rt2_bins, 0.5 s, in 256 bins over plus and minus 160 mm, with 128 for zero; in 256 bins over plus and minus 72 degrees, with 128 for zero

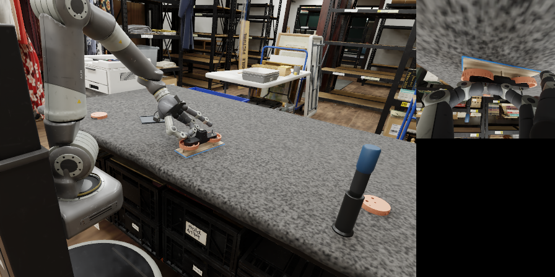R 437 -113 51, 6 -70 -71, 100 9 0, 6, tips 0 -16 158, 30 115 164, 0 13 160, -30 115 164. Base. Camera -236 -680 427, 75 53 -40, 60 -80 7

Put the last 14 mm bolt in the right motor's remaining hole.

0 128 130 137 135 129 128 246 128 128 128 128 134 124 128 128 128 128 134 124 128 128 128
